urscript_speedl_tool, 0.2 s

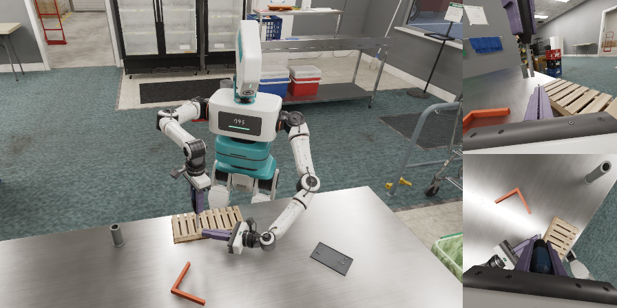R -107 809 860, 0 100 0, -55 0 83, 30. L -80 955 864, -94 16 29, 30 0 96, 2. Base. Camera 1035, 2 55 83, 100 -3 0

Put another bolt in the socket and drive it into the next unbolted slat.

speedl(in_tool([0.000, 0.001, 0.014, 0.00, 0.00, 0.00]), a=5) # right
rq_move(255) # right
speedl(in_tool([-0.021, -0.056, 0.073, 0.00, 0.15, -0.02]), a=5) # left
rq_move(255) # left
set_base([0.000, 0.000, 0.00])
